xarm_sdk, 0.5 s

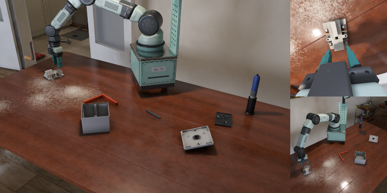R 532 -299 75, 0 0 -100, 46 -89 0, 49. Camera 419 1519 820, -21 -85 -49, -97 24 1
arm.set_servo_cartesian([531.8, -299.2, 74.9, 179.7, 0.0, 27.6])
arm.set_gripper_position(445)

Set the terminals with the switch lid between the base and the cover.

arm.set_servo_cartesian([532.7, -299.1, 39.1, 179.7, 0.0, 27.6])
